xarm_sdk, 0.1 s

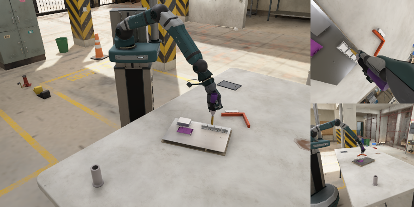R 544 543 152, 85 15 -51, -49 60 -64, 0, tips 72 92 78, 22 52 86, 5 42 73. Base. Camera 1692 394 815, -87 -12 -48, -11 99 -4
arm.set_servo_cartesian([544.4, 543.2, 151.6, -128.7, 35.2, -105.1])
arm.set_gripper_position(0)
arm.move_thumb(71.6, 92.0, 78.3)
arm.move_index(22.0, 51.7, 85.5)
arm.move_middle(4.9, 42.2, 72.6)
base.move(0.0, 0.0, 0.0)

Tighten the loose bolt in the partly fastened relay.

arm.set_servo_cartesian([544.5, 543.5, 149.6, -129.0, 35.1, -105.2])
arm.move_thumb(64.0, 95.6, 79.5)
arm.move_index(22.1, 50.0, 80.8)
arm.move_middle(5.0, 43.2, 65.5)
